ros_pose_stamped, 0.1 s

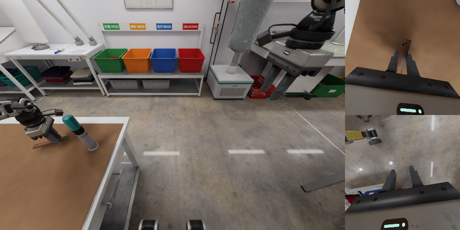R 422 -296 334, 0 0 -100, 100 2 0, 36. L 453 579 40, 0 0 -100, -92 -40 0, 22. Base. Head 0 44. Camera 122 0 525, 72 0 -70, 0 -100 0
right_pose: {position: {x: 0.4219, y: -0.2956, z: 0.3343}, orientation: {x: 0.702, y: 0.712, z: 0.002, w: 0.001}}
right_gripper: {position: 0.0360}
left_pose: {position: {x: 0.4531, y: 0.5788, z: 0.0395}, orientation: {x: -0.837, y: 0.548, z: 0.001, w: 0.001}}
left_gripper: {position: 0.0218}
base: {forward: 0.0000, left: 0.0000, turn_left: 0.000}
head: {pan: -0.001, tilt: 0.770}

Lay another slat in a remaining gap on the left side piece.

right_pose: {position: {x: 0.4219, y: -0.2957, z: 0.3343}, orientation: {x: 0.702, y: 0.713, z: 0.002, w: 0.001}}
left_pose: {position: {x: 0.4531, y: 0.5798, z: 0.0655}, orientation: {x: -0.837, y: 0.547, z: 0.002, w: 0.000}}
left_gripper: {position: 0.0190}
base: {forward: -0.0003, left: 0.0000, turn_left: 0.000}
